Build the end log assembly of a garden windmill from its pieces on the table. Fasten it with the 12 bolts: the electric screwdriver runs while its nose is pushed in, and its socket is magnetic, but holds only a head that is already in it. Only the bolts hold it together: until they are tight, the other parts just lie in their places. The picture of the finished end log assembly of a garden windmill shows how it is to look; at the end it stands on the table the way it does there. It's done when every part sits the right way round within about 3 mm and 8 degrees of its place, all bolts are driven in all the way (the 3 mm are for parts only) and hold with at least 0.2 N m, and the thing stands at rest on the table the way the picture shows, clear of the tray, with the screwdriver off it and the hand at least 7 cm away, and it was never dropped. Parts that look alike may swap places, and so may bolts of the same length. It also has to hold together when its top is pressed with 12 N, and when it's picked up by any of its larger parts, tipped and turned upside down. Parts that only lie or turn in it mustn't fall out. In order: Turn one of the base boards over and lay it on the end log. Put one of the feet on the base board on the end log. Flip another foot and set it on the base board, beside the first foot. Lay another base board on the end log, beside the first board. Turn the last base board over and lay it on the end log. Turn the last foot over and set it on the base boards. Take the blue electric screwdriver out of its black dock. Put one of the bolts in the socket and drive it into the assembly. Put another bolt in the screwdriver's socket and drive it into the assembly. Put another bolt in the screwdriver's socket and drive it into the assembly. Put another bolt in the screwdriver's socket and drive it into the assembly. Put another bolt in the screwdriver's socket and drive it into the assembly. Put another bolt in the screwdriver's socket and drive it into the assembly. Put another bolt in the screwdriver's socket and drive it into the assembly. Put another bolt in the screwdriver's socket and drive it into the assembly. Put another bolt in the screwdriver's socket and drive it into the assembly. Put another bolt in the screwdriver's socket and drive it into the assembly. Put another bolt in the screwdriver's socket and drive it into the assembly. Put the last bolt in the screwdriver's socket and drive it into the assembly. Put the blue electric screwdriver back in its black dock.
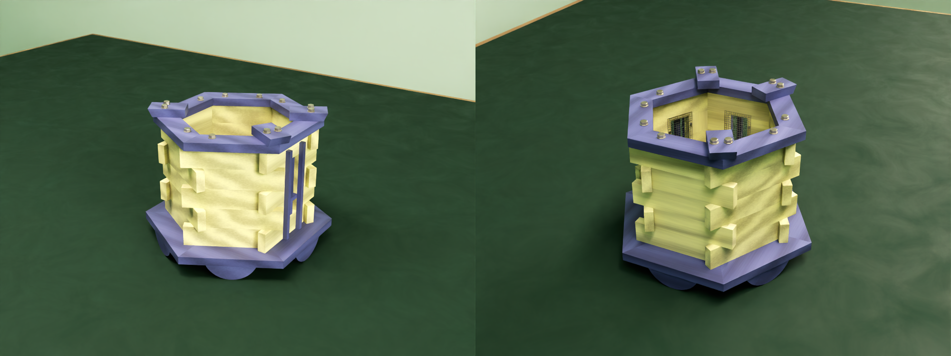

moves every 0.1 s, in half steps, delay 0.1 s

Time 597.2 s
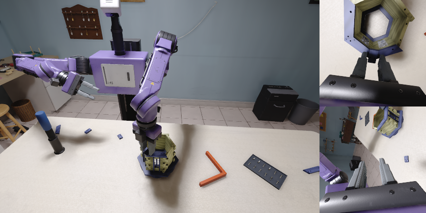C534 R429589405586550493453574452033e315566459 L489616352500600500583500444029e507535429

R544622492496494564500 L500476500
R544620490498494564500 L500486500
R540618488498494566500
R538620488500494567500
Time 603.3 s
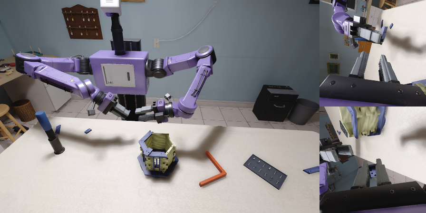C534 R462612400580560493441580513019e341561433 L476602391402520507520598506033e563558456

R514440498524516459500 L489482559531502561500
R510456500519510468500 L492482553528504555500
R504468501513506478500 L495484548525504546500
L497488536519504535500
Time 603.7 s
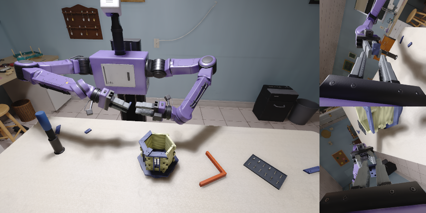C534 R465601400591540492464588531019e336570434 L474600401402483507486596524033e568571460

R500492502 L500492524513502524500
L500496514506502513500
hold
hold
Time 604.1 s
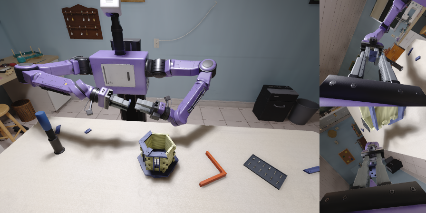C534 R465599400593535492470589535019e335572434 L474598405406467506470590533033e569575460

R500500500
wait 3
L498498500
L490496500
L481494503
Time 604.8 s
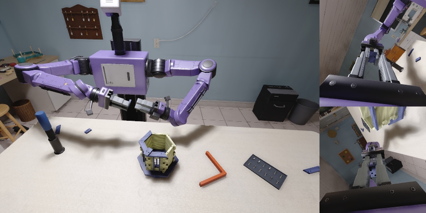C534 R465599400593535492469589535019e335572434 L474598406406466506470589533033e568575460

L471492506
L467490507
L467488507502500502500
L473490506
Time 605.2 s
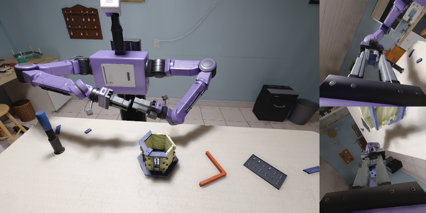C534 R465599400593535492469589535019e335572434 L470597406406466507470590533033e568573458

L481494503
L488498500500500500500
hold
L498500500
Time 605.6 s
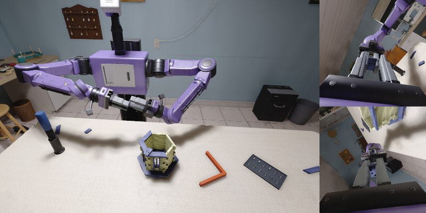C534 R465599400593535492469589535019e335572434 L466596407407465506469589534033e566572456

hold
L500500500500500500467
L500500500
L500500500
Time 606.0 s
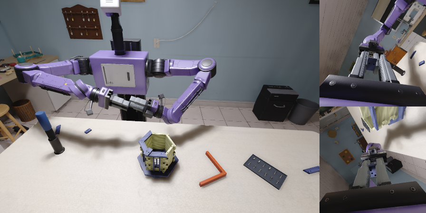C534 R465599400593535493469589535019e335572434 L466596407406465506469589533020e566572456

hold
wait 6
R500500500500500500514
hold
hold
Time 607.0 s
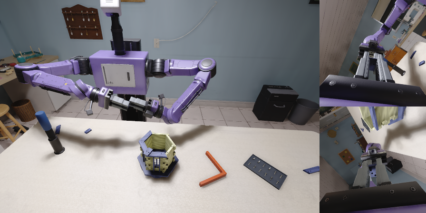C534 R465599400593535492469589535021e335572434 L466596407406465506469589533020e566572455

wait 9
R496498501
R491496503 L502500500
R481492503 L506502501500500498500
R469490503 L510504500
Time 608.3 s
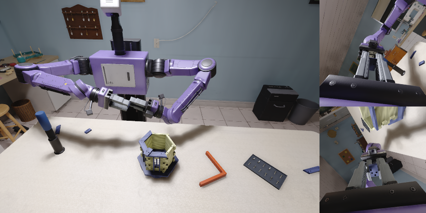C534 R464599400593535492469589535033e335572434 L466596407406465506469589534020e566572456

R459486504 L511504496503502492500
R455484501 L510502487509502483500
R459484502 L507500479517504470500
R469486501 L506500473523504457500
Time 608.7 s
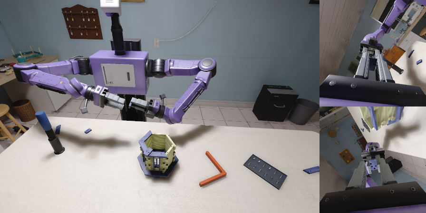C534 R459597400593535492469589535033e330573438 L468596406405469506473590535020e567572457

R481492503 L503502468528506450500e489438508
L504504462528504446500
L504506458531500444500
L505508456531498442500
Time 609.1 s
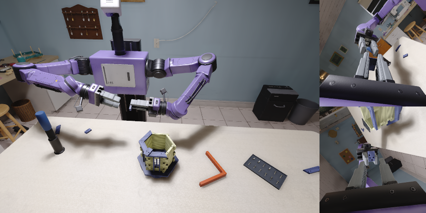C534 R455595401593535492469589535033e327574441 L468596401400493507497587549020e566564459

L504508458531494442500
L506510458531492442500
L508512459529488444500
L510514459529486444500
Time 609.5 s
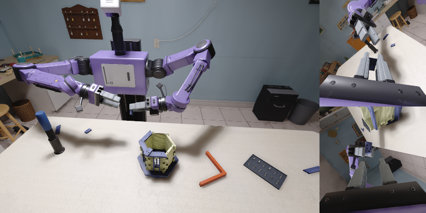C534 R455595401593535492469589535033e327574441 L469598394403525506523574564020e557547457

L512518461527484443500
L514520462527482443500
L514522462525480443500
L514522462523478443500
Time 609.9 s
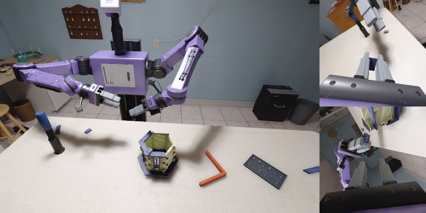C534 R455595401593535493469589535033e327574440 L471600387415553505537552577020e543532455

L514522460521476442500
L514522460519474444500
L514522462517472444500
L516524464515470444500
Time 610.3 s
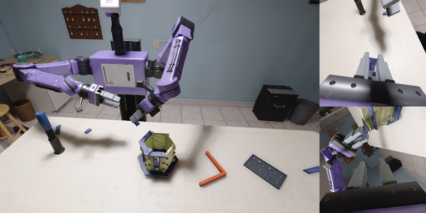C534 R455595401593535492469589535033e327574440 L474604381436577504540528587020e525523451

L516524464513468443500
L518528462508466445500
L516526462506466446500
L514528462504468448500
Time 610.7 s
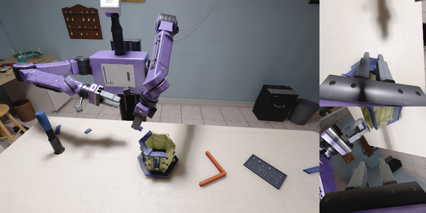C534 R455595401593535492469589535033e327574441 L476608375463593503529509595020e505520448

L513528466501470452500
L513530470500474458500
L510530477499480467500
R500500500 L508530485499488480500
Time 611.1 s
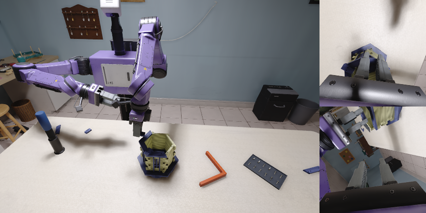C534 R455595401593535492469589535033e327574441 L478612369490600500513501599020e488522445

L505526493500494488500e486512488
L505520497
L500512500
L500506500
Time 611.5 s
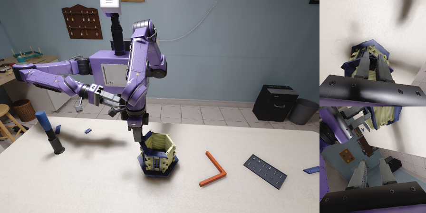C534 R454595401593535492469589535033e327574441 L479617367500600500507500600020e483525442

hold
hold
L500500500
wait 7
L500502500
L502504500500498500500
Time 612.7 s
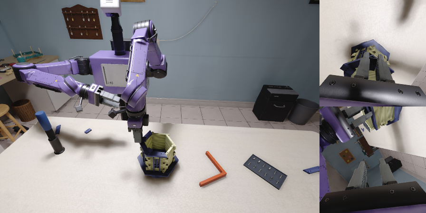C534 R454595401593535492469589535033e327574441 L479618367500600500507500600020e483526442

L502508498
L500508498
L500508498
L500508500
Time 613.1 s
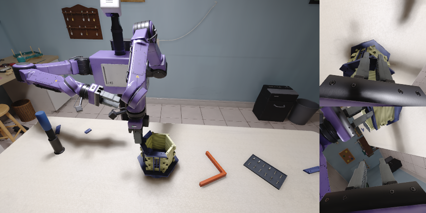C534 R455595401593535492469589535033e327574441 L479619367500600500506500600020e483526441

hold
hold
L500502500
hold
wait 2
